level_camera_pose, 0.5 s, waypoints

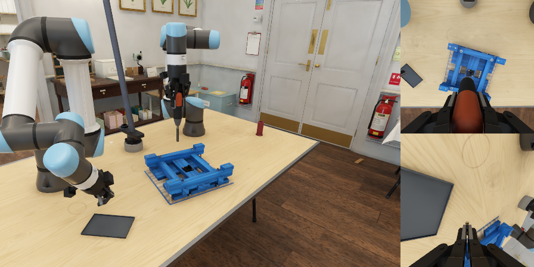R -296 529 715, 15 79 59, -33 -52 79, 2. L -83 273 996, 3 100 -1, 68 -1 74, 36. Camera 624, 1 38 92, 100 -4 0
R426632429515579559467448579002 L479568499503600499568499574036

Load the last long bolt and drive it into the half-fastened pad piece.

R433631434531555577531417546000 L465566473502600498568500573001
